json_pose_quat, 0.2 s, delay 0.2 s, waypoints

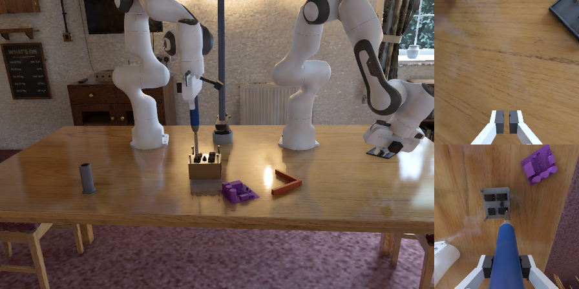R 436 -55 291, -1 0 -100, 100 0 -1, 33. L 366 627 83, -29 -37 -88, -26 92 -29, 7. Camera 1678 177 585, -93 -12 -34, -11 99 -4
{"right": {"position": [0.436, -0.055, 0.291], "rotation": [0.004, -0.707, -0.707, 0.004], "gripper": 0.033}, "left": {"position": [0.366, 0.627, 0.083], "rotation": [0.172, 0.107, -0.964, 0.172], "gripper": 0.007}}

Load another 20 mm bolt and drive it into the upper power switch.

{"right": {"position": [0.436, -0.055, 0.292], "rotation": [0.000, -0.705, -0.709, -0.001], "gripper": 0.000}, "left": {"position": [0.317, 0.644, 0.078], "rotation": [0.135, 0.076, -0.978, 0.140], "gripper": 0.008}}
